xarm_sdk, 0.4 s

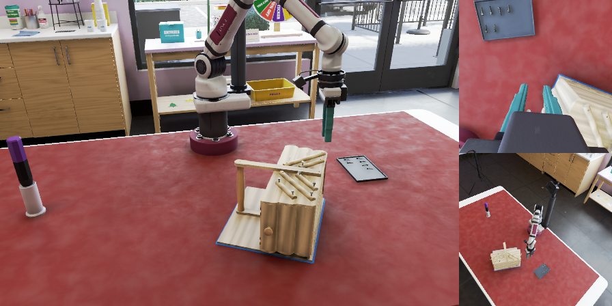R 334 265 156, 2 2 -100, 97 -22 1, 26. Camera 1202 -152 570, -88 15 -45, 18 98 -2
arm.set_servo_cartesian([334.1, 265.0, 156.1, 179.3, -1.5, 77.2])
arm.set_gripper_position(276)

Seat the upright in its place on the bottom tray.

arm.set_servo_cartesian([394.8, 182.5, 179.8, 179.2, -0.8, 69.4])
